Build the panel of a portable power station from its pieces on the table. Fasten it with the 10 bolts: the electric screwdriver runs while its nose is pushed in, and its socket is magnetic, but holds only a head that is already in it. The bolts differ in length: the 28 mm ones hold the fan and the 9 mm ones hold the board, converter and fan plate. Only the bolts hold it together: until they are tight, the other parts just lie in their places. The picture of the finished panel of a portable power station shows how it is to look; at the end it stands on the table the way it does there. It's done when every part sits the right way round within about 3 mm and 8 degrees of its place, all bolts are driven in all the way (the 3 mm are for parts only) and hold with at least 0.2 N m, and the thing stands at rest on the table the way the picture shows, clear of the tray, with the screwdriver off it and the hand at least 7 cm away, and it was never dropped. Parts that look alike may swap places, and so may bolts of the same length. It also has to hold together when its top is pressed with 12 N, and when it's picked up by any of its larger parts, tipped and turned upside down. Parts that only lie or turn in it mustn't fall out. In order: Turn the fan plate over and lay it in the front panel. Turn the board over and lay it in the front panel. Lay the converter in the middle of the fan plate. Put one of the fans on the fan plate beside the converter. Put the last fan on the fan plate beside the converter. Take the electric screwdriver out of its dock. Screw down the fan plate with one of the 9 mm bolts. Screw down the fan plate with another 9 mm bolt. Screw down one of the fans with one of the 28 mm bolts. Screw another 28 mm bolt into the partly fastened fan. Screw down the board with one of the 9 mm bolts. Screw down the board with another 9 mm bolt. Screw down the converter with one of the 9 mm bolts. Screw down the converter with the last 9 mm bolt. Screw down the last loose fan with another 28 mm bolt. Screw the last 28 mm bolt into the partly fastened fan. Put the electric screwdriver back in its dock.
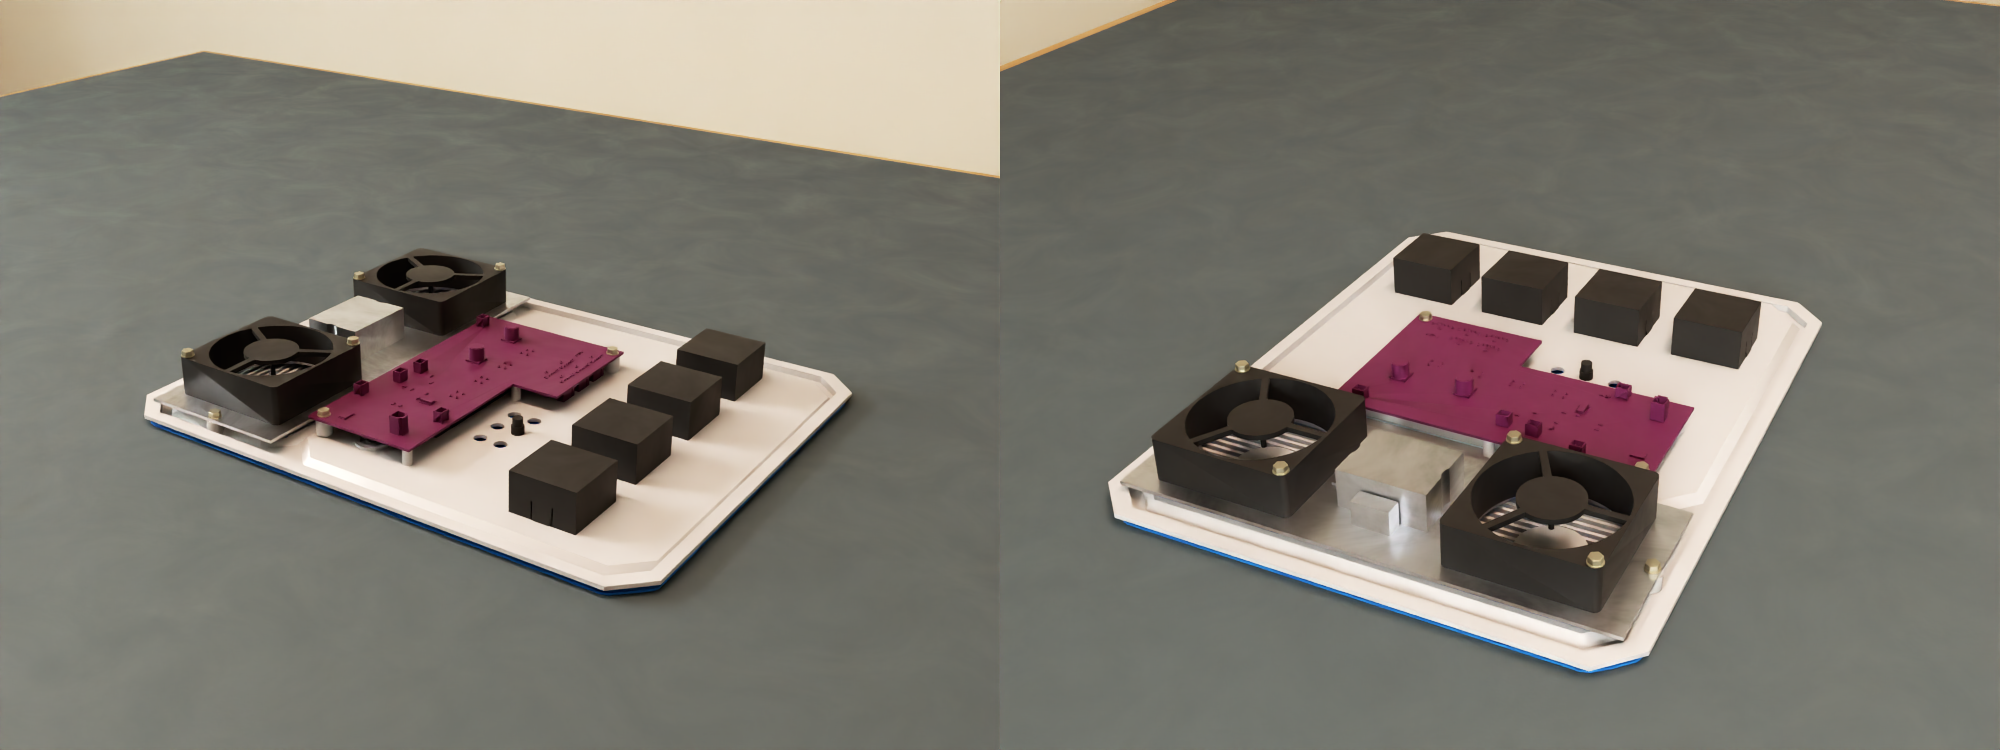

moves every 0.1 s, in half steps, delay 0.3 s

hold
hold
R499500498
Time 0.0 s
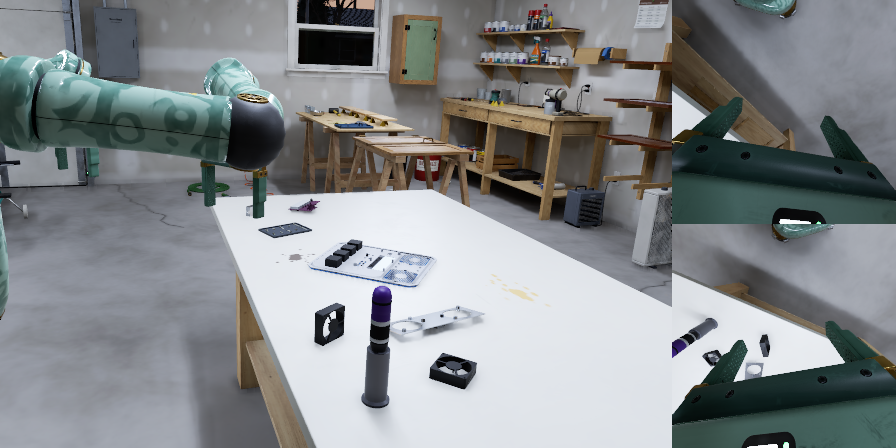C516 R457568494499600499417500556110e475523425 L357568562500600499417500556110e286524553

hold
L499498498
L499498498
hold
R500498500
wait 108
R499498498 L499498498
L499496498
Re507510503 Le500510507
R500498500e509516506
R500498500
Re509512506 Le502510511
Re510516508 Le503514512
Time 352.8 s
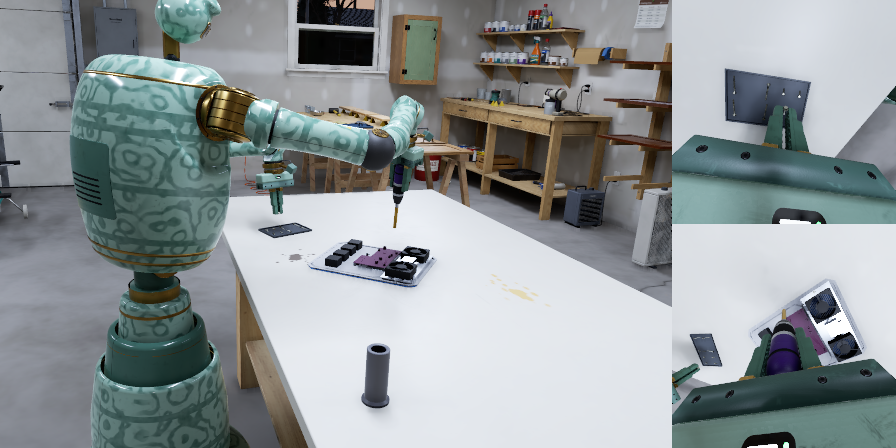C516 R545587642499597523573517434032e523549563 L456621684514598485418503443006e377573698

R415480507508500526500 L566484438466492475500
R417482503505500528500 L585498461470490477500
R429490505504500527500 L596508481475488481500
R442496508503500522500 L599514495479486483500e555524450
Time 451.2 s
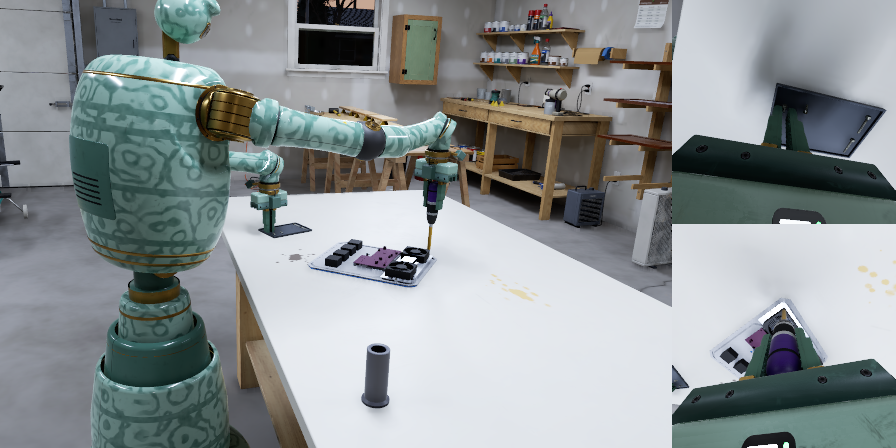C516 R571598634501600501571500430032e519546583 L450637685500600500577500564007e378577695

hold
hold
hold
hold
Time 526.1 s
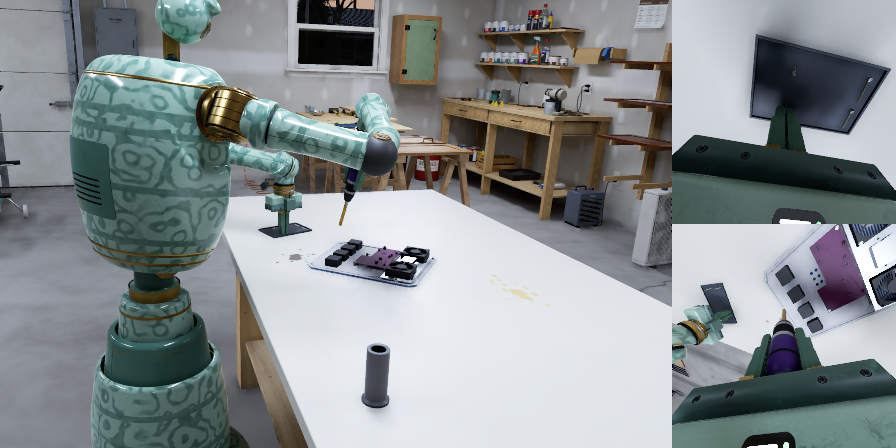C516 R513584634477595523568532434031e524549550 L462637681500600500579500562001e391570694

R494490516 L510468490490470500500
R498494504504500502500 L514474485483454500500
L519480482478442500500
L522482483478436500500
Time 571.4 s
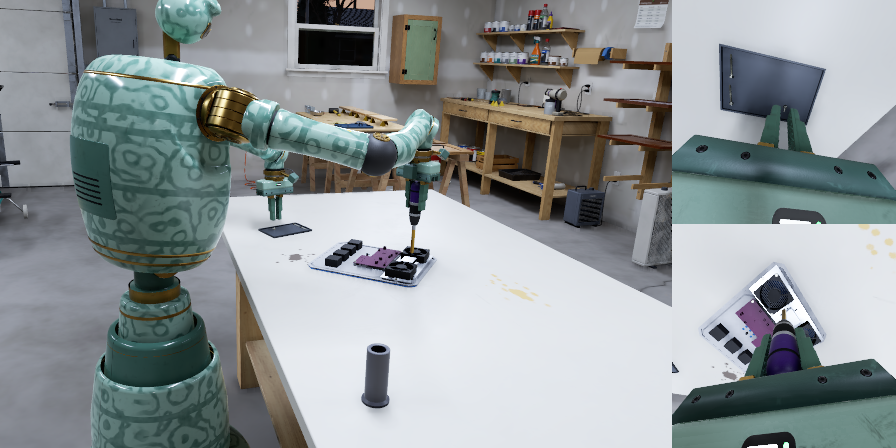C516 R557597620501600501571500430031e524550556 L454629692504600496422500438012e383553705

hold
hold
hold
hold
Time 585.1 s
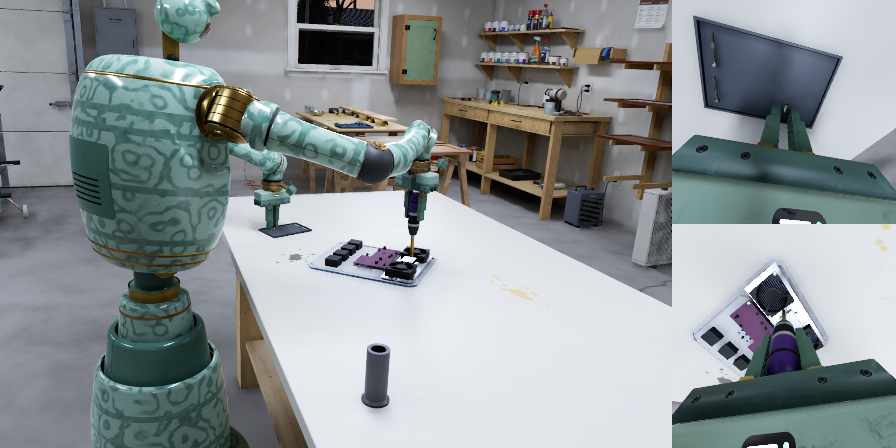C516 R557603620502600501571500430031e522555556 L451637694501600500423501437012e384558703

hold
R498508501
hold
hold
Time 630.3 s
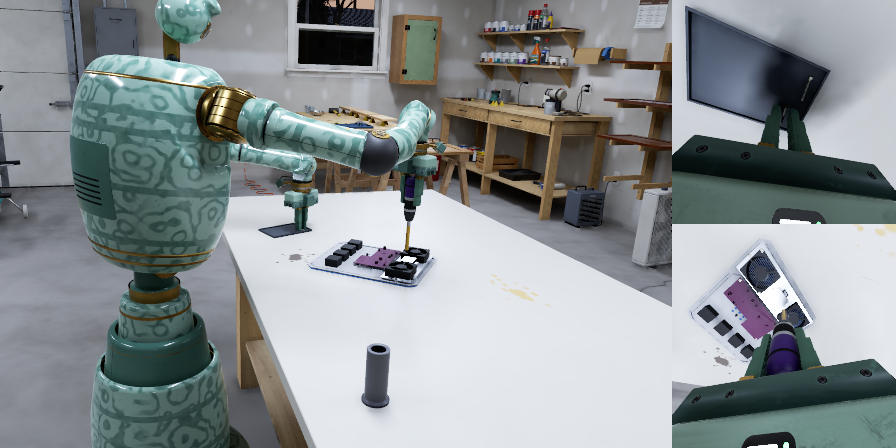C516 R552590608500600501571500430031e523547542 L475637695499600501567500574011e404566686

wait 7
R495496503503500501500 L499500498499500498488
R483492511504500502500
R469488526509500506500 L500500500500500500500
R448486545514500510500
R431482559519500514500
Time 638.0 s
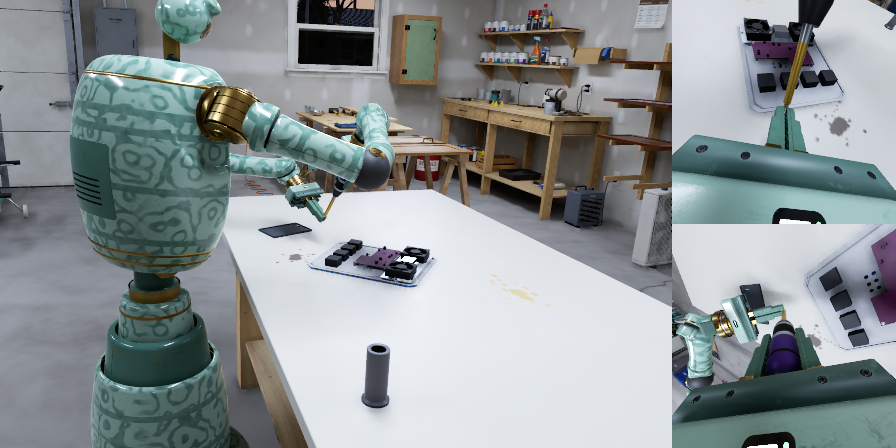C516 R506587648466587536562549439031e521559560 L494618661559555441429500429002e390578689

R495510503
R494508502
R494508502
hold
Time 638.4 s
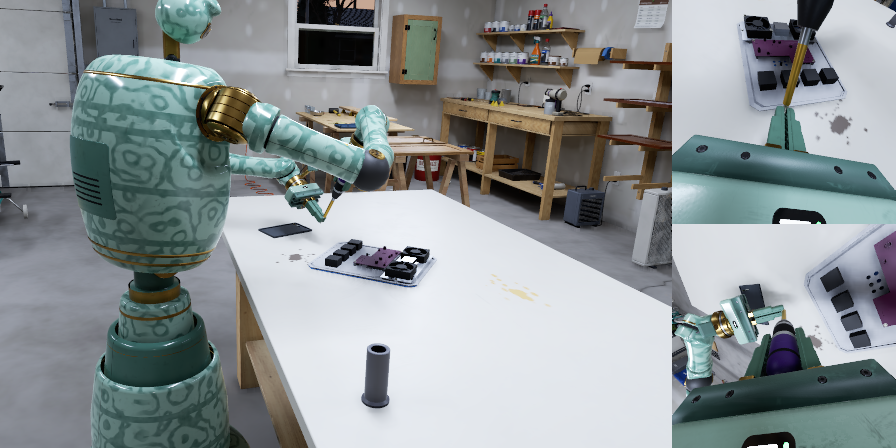C516 R506589649466587536562550439031e521560560 L493619662558556442430500429002e390578689

R496504501
R497502499
R499500498
R501498497
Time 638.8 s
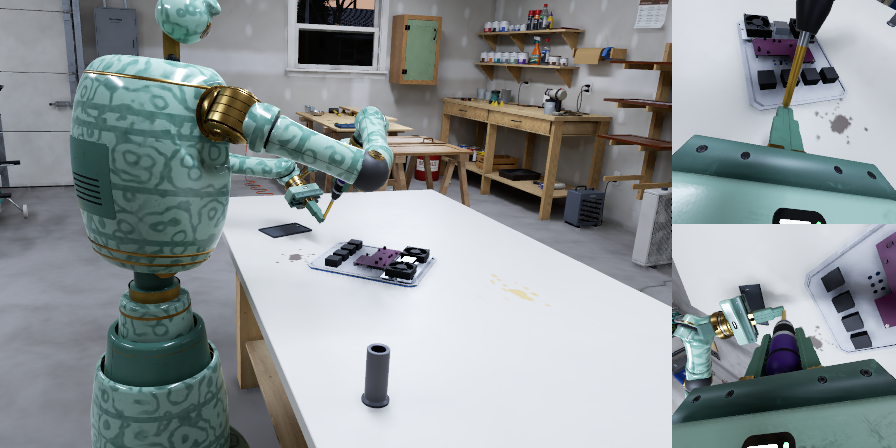C516 R506589649466587536562550439031e520560560 L493619662558556442430500429000e390578689

R501498497
R499498498
hold
hold
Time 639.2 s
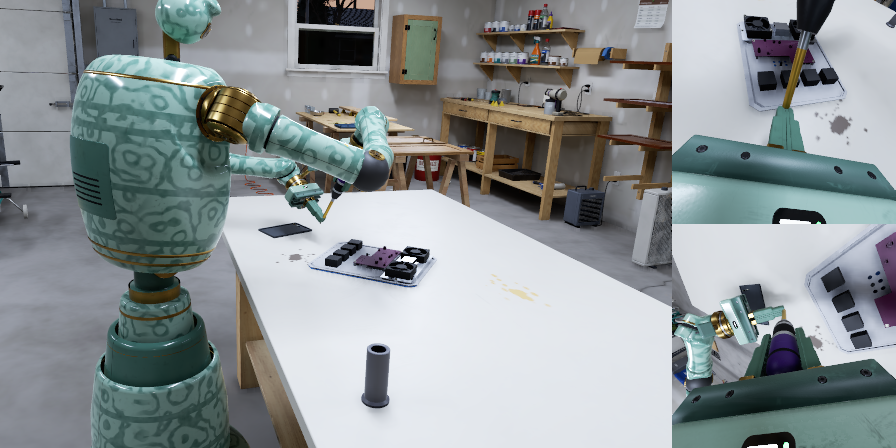C516 R506589649465587536562550439031e520560560 L493619661559556442430500429000e390578689

hold
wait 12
L499498498500500500515
L499498498500500500511
hold
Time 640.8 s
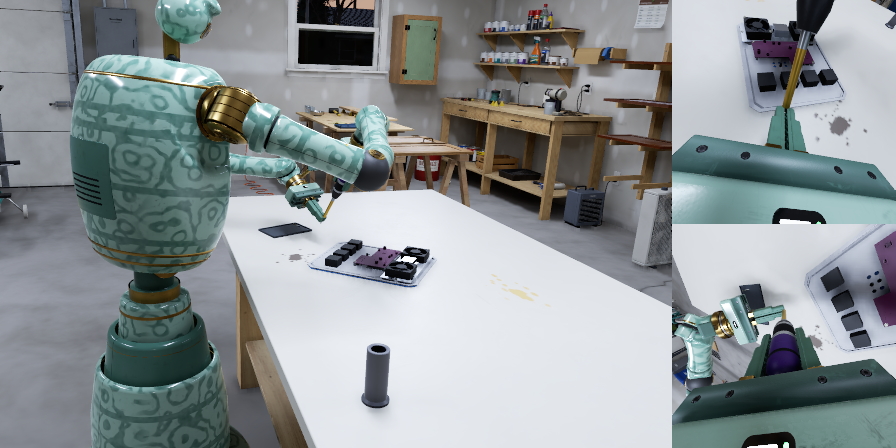C516 R506588649465587536562550439031e521560560 L494618661559556441429500429002e390578689

L498500501
hold
hold
hold
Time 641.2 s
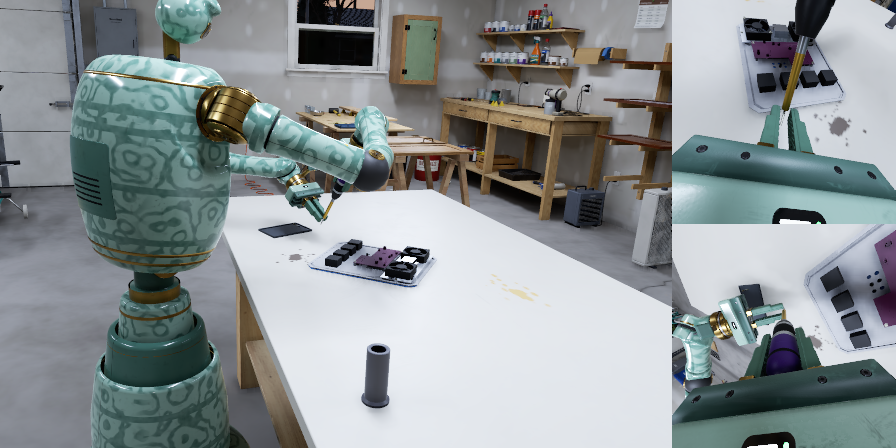C516 R506589649466587536562549439031e520560560 L494618661559556441429500429013e390578689

hold
hold
hold
hold
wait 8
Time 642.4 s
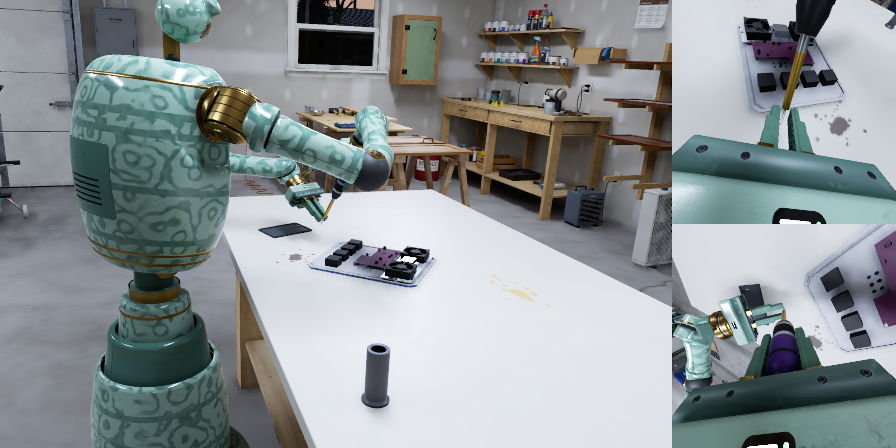C516 R506589649466587536562550439031e521560560 L494618661559556441429500429013e390578689

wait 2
R501494497 L496498501
R502490496 L495496503
R505484494 L490492507
R508480490 L486488512
R513476479499500498500 L482486517501502502500
R520478465497502495500 L479488522505502507500
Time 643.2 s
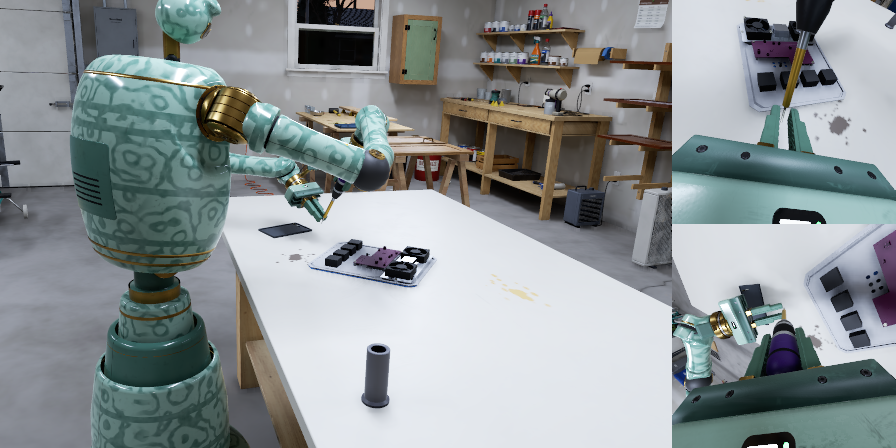C516 R506588648466587536562550439031e521559560 L493618662559556441429500429013e389578689

R530484445492502491500 L474492532509504513500
R541490429488502489500 L469500543516508520500
R547494420485500486500 L467508554521508527500
R551498415484500484500 L466514560526508531500
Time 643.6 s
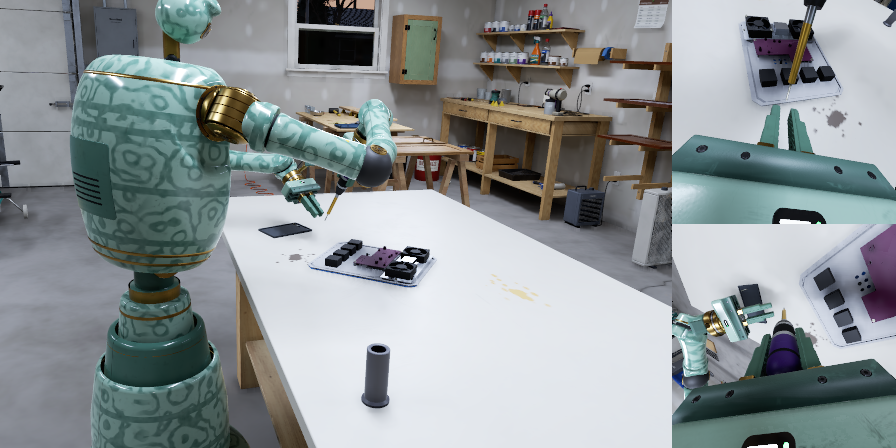C516 R509584644467588535562548438031e522556556 L490615665557558442429499429013e387576692

R548498414484500484500 L465518565531506535500
R547498412483500482500 L464522568534504535500
R547502412481500484500 L464526571535502534500
R548506411480500482500 L464528571537500533500
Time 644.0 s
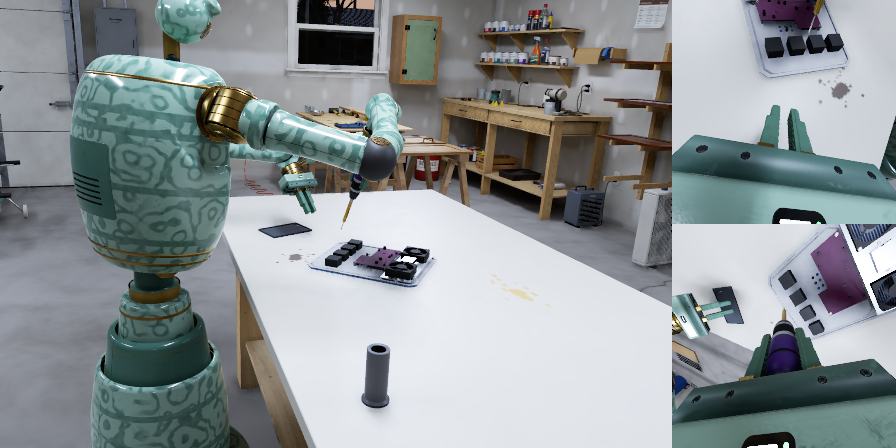C516 R519583628477594526566535433031e523550545 L483617676542575449426496433013e389567697

R551508412480498482500 L465530570538496530500
R547510417481498484500 L468530563538496527500
R536514432484498487500 L473528552533494523500
R523514453488500489500 L481522542528494517500
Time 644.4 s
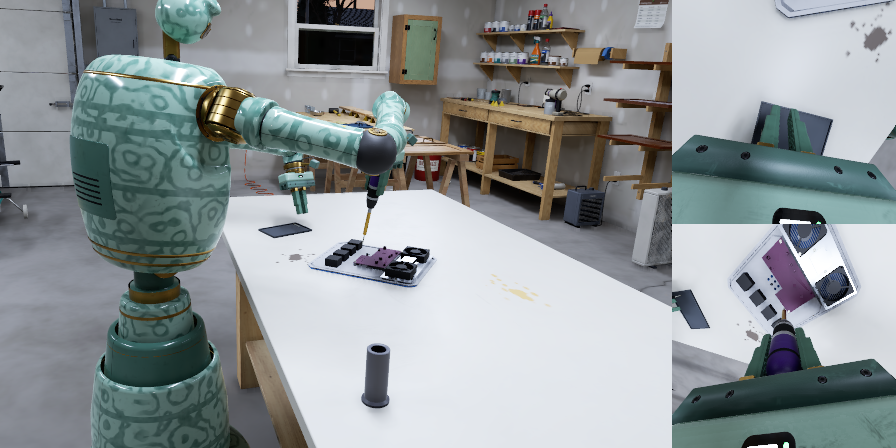C516 R529584609490599513569517430031e521544533 L475623692520593470426494433013e394559698

R513512477 L484518530520496511500
R504508492498500497500 L491512518512498507500
hold
L498500501
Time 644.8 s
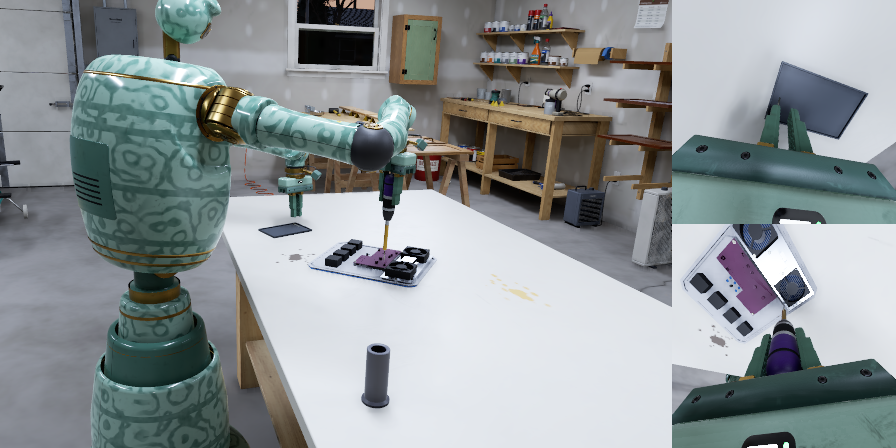C516 R537587595500600502571502430031e519541525 L470629704504600494430499429013e398557696

hold
hold
hold
hold
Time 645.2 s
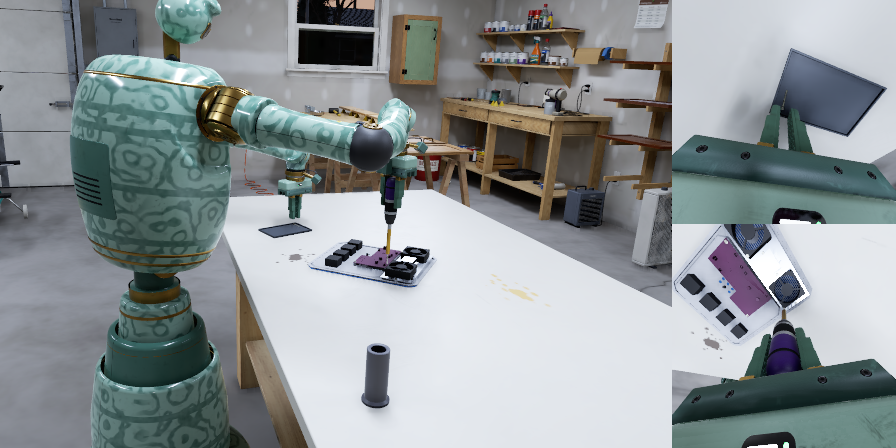C516 R538588594501600501571500430031e518541524 L469631706501600499430500428013e399557695

hold
hold
hold
hold
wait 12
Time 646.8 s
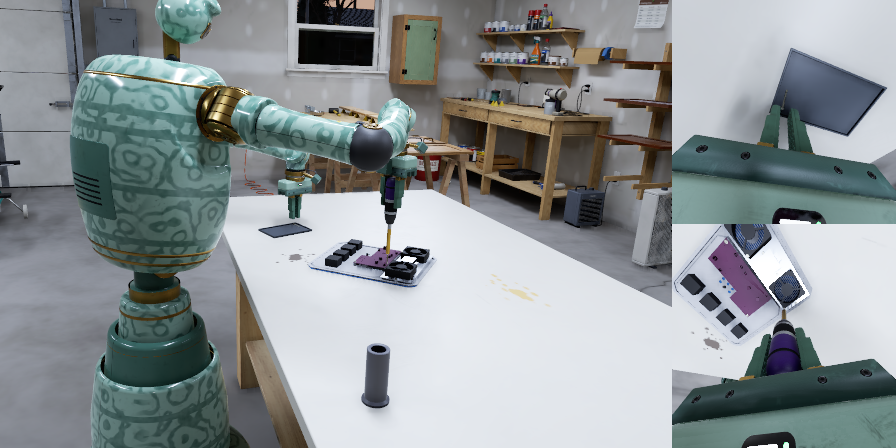C516 R538588594501600501571500430031e518541524 L469631706501600499430500428013e399557695

hold
hold
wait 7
R500498500 L500500500
R499500498 L500504500
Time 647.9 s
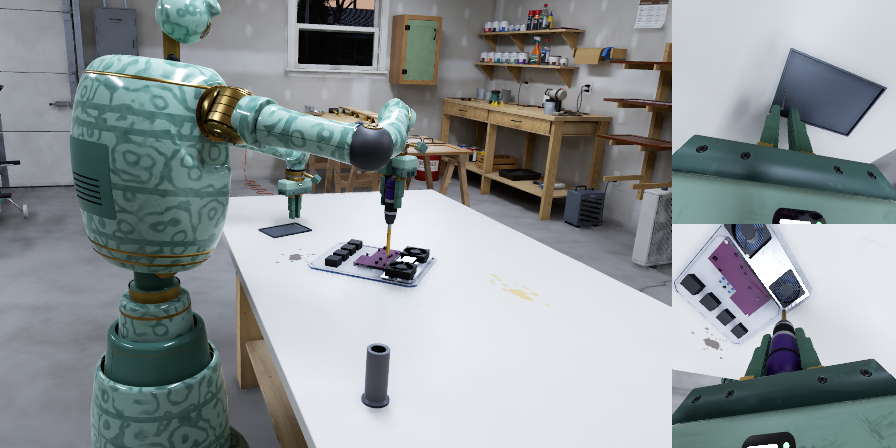C516 R538588594501600501571500430031e518541524 L469631706501600499430500428013e399557695

R499502498 L500510500
R499504498 L498514501
R499506498 L499516503503500501500
R499506498 L500514500
R499506498 L500510500
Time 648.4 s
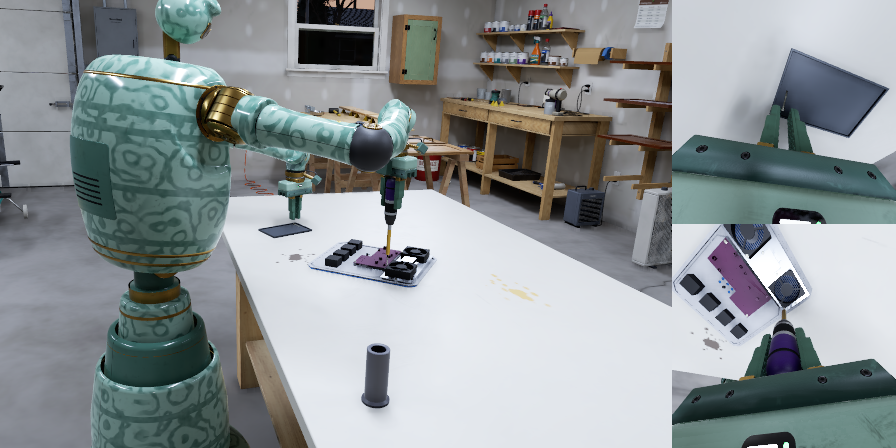C516 R538589594501600501571500430031e518541524 L469631706501600499430500428013e400557695

R497506499 L500508500
R497504499 L499506498
R499502498 L499504498
R499500498 L498502501
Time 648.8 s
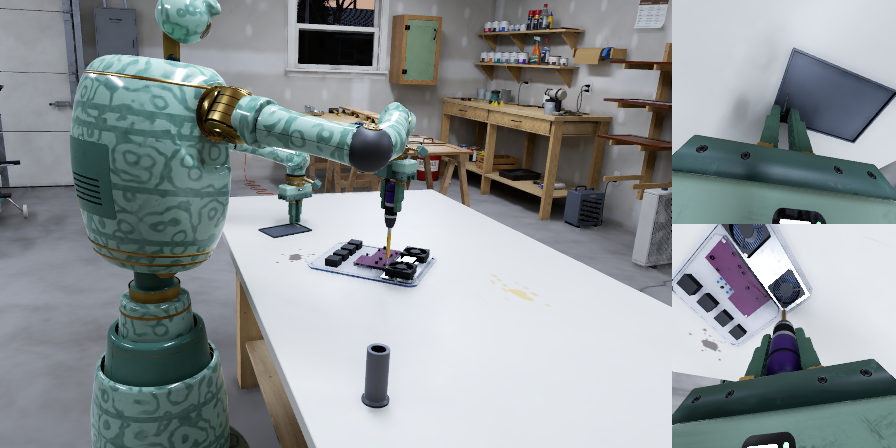C516 R538590593501600501571500430031e518542524 L469635707501600500430501428013e401559693

hold
hold
hold
hold
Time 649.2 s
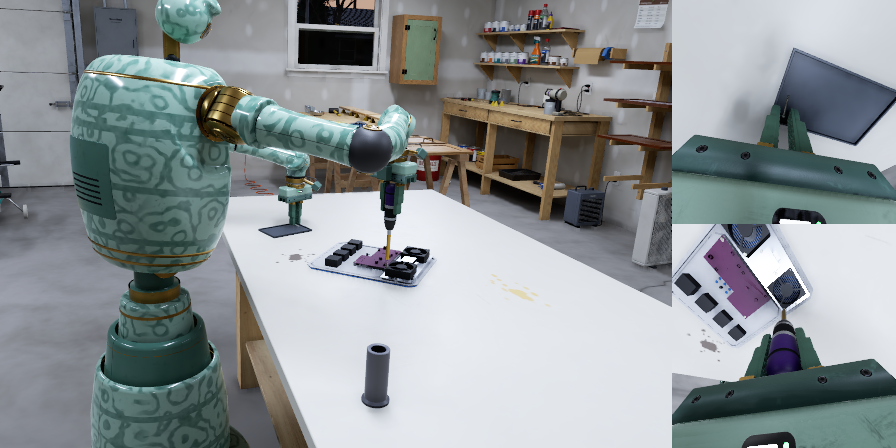C516 R538592593501600501571500430031e518542524 L469636707501600500430501428012e401560693

R500498500
R498502501
R497506499
R497508499
R499506498
R499506498
R499506498
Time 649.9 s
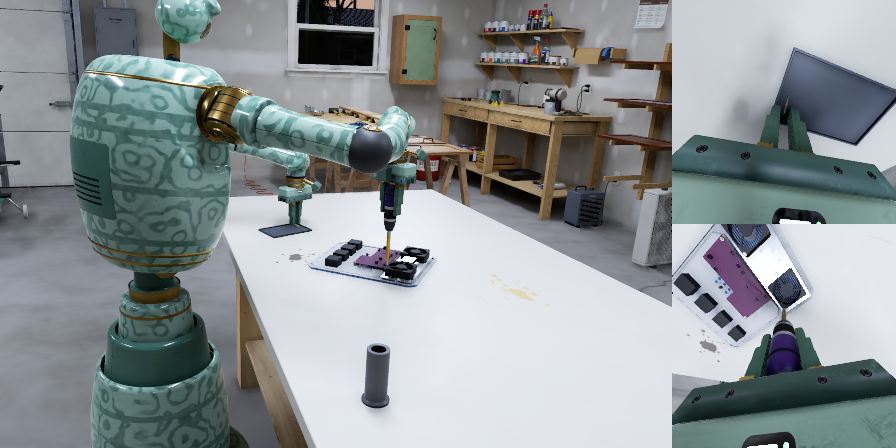C516 R538593594501600501571500430031e518542524 L469636707501600500430501428012e401560693

R497508499
R497508499
R499506498
R499508498
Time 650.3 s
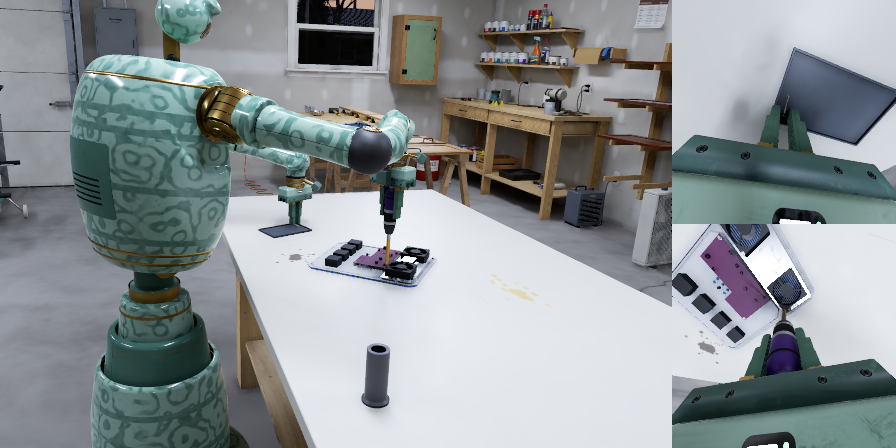C516 R538595593501600501571500430031e518543524 L469636707501600500430501428012e401560693

hold
hold
hold
R499506498
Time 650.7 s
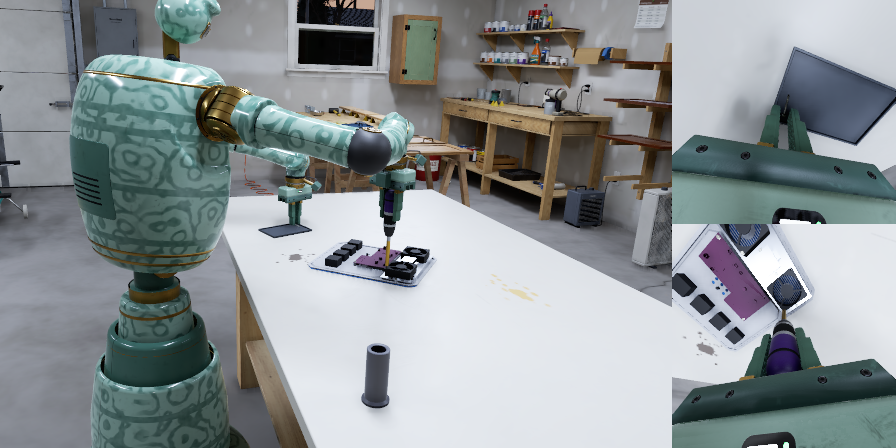C516 R538597593501600501571500430031e518543524 L469636707501600501430501428013e401560693

hold
R499508498
hold
hold
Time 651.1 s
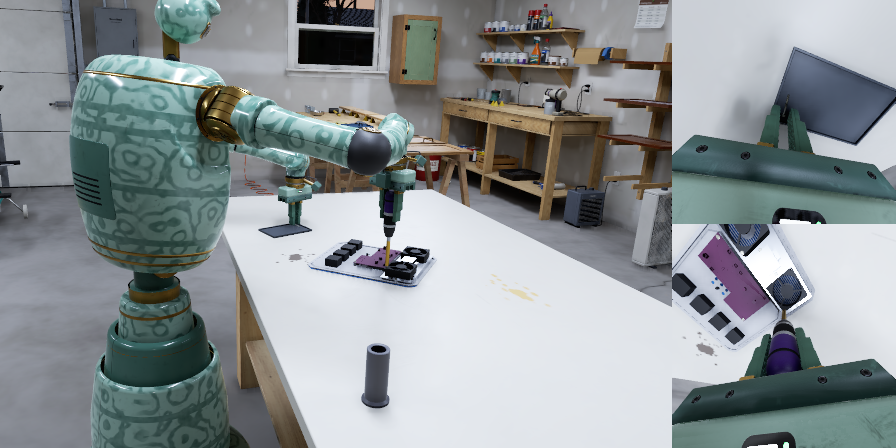C516 R538597593501600501571500430031e518543524 L469636707501600501430501428013e401560693

hold
hold
hold
R497508499
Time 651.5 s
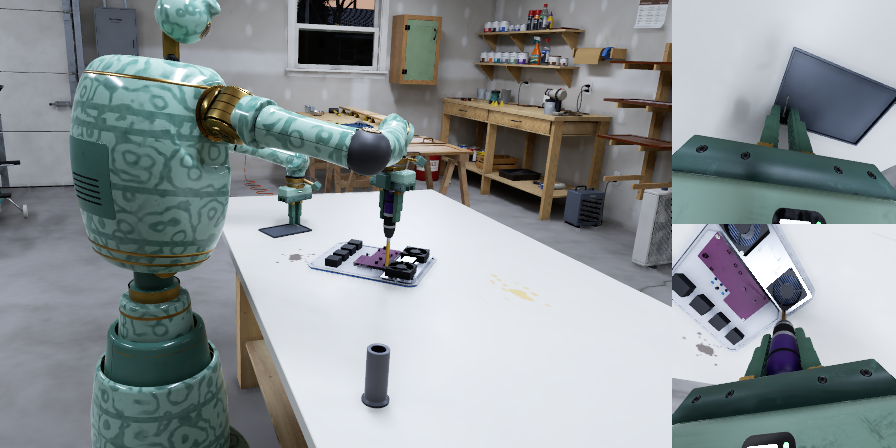C516 R538597593501600501571500430031e518543524 L469636707501600501430501428013e401560693

hold
hold
hold
R499506498
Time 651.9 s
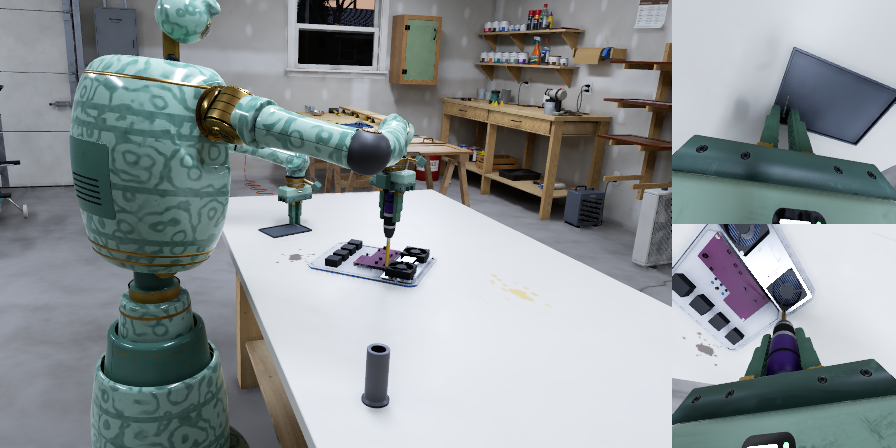C516 R538597593501600501571500430031e518544524 L469636707501600501430501428013e401560693

hold
R499508498
hold
hold
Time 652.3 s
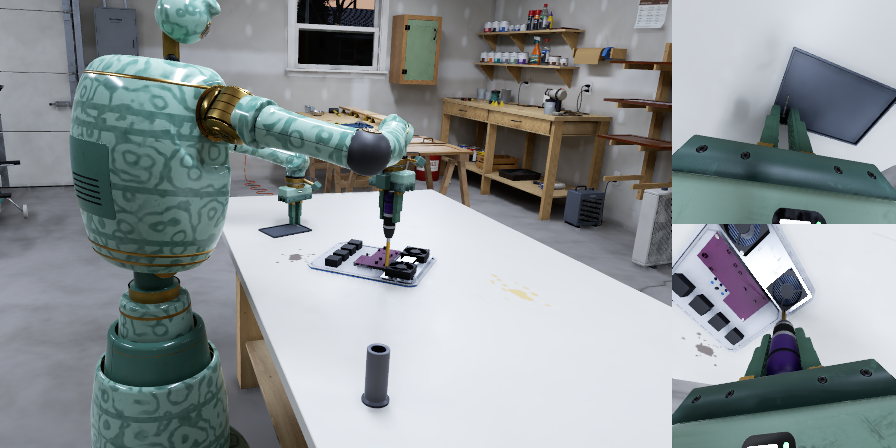C516 R538597593502600501571500430031e518544524 L469636707501600501430501428013e401560693

hold
hold
hold
hold
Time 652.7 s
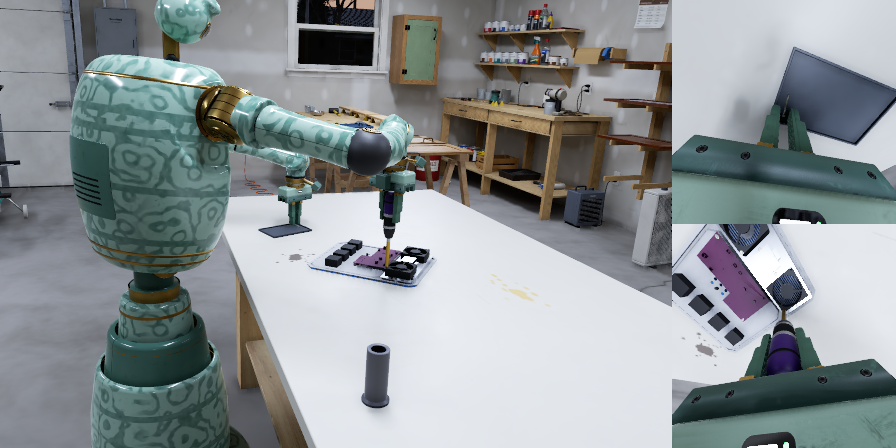C516 R538598593501600501571500430031e518544524 L469636707501600501430501428013e401560693

hold
R499508498
hold
hold
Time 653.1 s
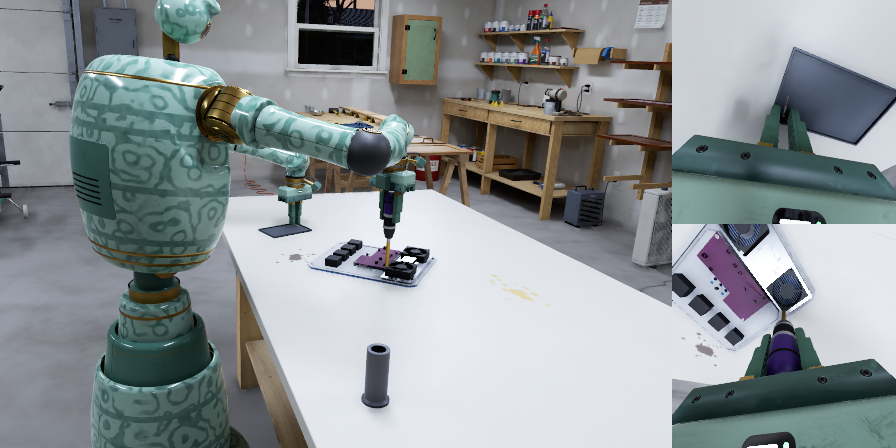C516 R538598593501600501571500430031e518544524 L469636707501600501430501428013e401560693

hold
hold
hold
hold
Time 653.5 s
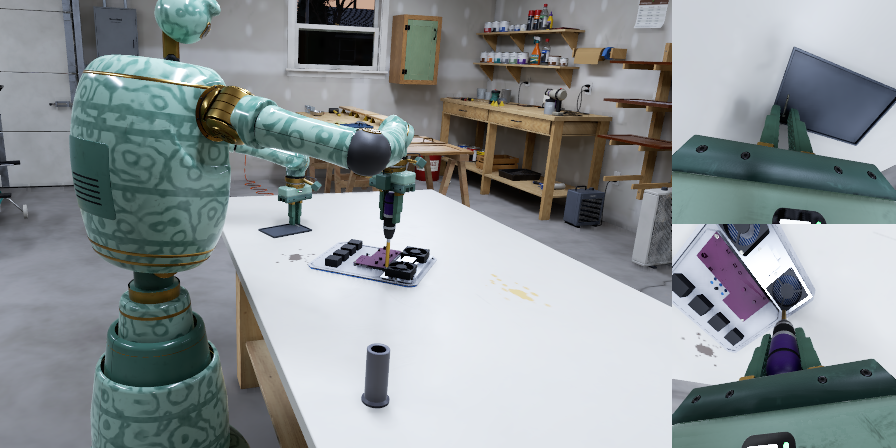C516 R538598593501600501571500430031e518544524 L469636707501600501430501428013e401560693

hold
R499508498
hold
hold
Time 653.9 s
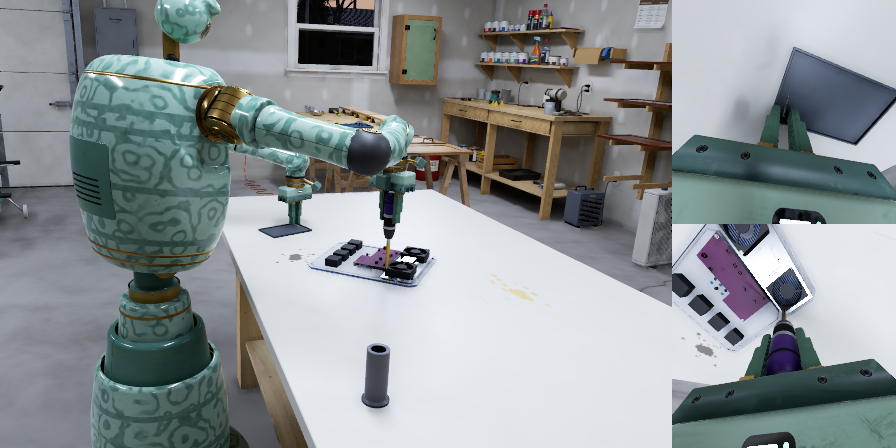C516 R538598593501600501571500430031e518544524 L469636707501600501430501428013e401560693

hold
hold
hold
hold
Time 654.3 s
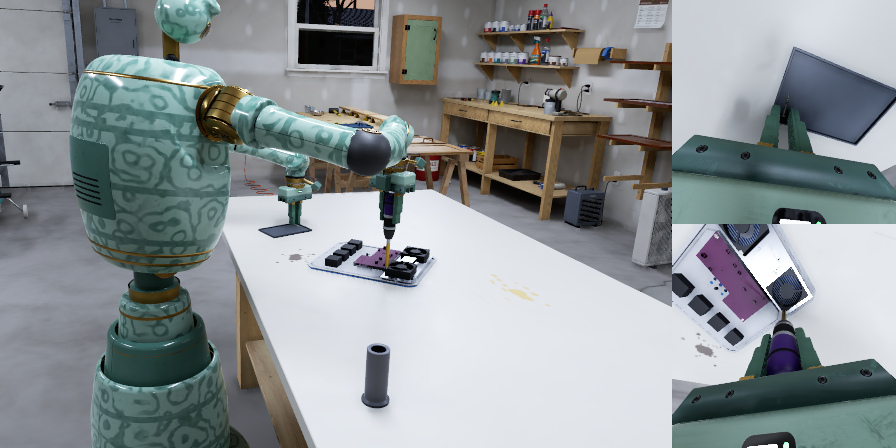C516 R538598593501600501571500430031e518544524 L469636707501600501430501428013e401560693

hold
R497508499
hold
hold
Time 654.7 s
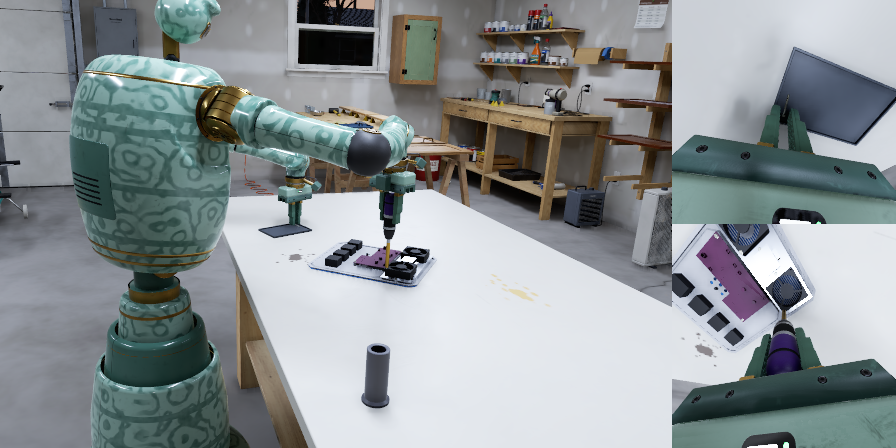C516 R538598593501600501571500430031e518544524 L469636707501600501430501428013e401560693

R500506500
hold
hold
R499508498
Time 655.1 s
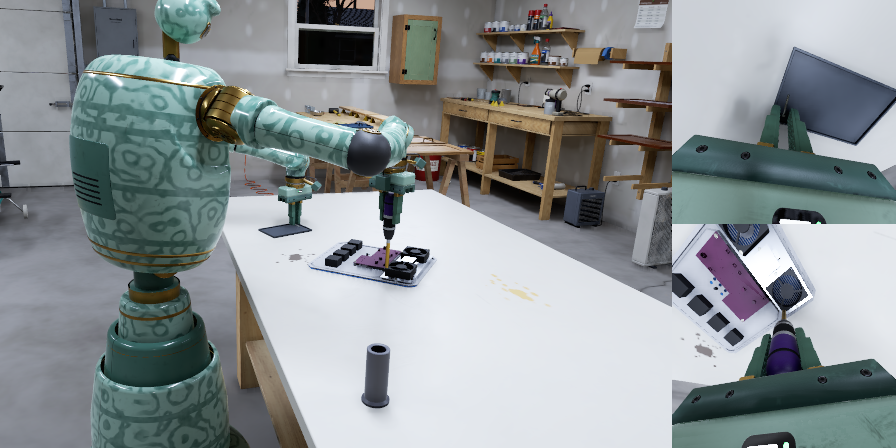C516 R538598593502600501571500430031e518544524 L469636707501600501430501428013e401560693

hold
hold
hold
hold
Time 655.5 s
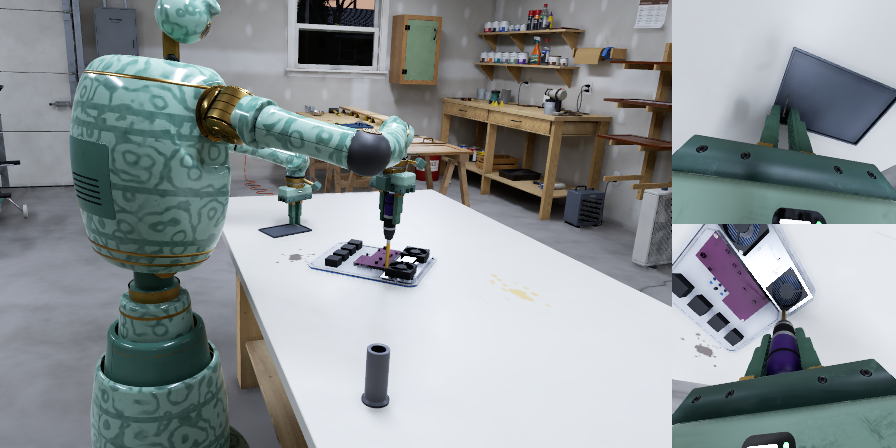C516 R538598594501600501571500430031e518544524 L469636707501600501430501428013e401560693

hold
hold
R497508499
hold
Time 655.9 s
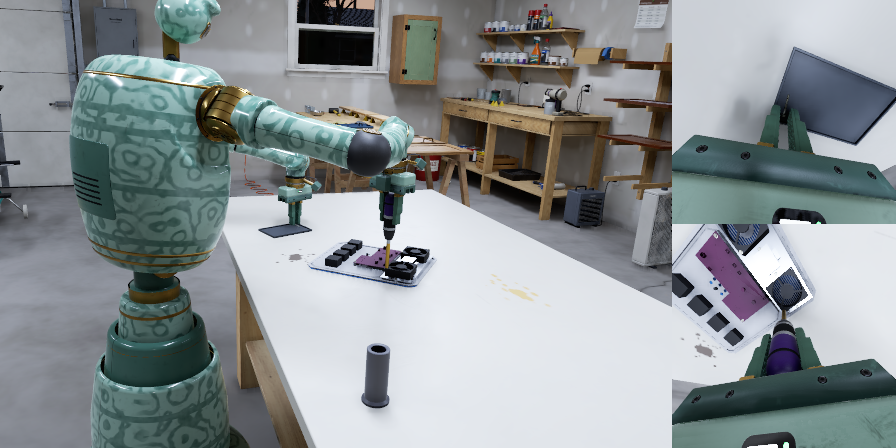C516 R538599593501600501571500430031e518544524 L469636707501600501430501428013e401560693

hold
R499506498
hold
hold
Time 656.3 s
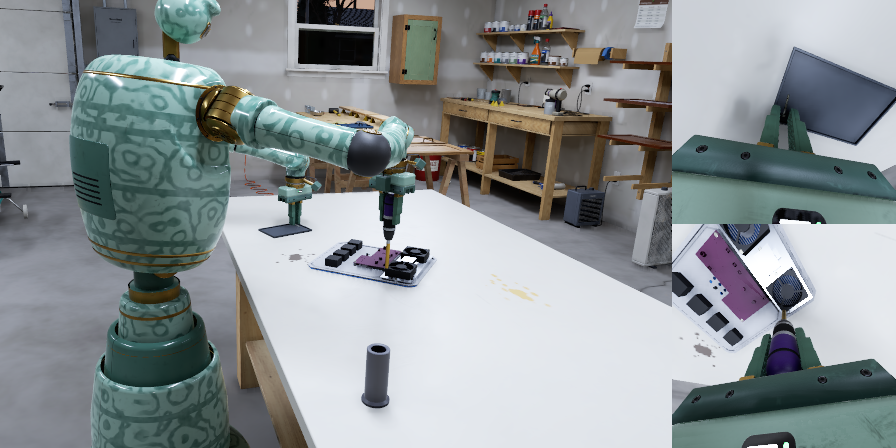C516 R538599594502600501572500430031e518544524 L469636707501600501430501428013e401560693

hold
hold
hold
hold
